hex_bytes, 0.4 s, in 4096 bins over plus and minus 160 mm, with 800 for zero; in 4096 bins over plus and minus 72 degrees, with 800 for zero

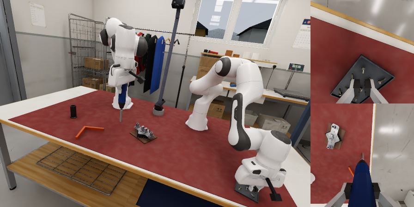R -133 217 720, 0 100 0, -32 0 -95, 34. L 527 538 507, 0 100 1, -100 0 -2, 8. Camera 576, 5 35 94, 99 -13 0

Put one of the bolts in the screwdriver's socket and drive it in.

800800800800800800B2A82380F8CC800800800E2C
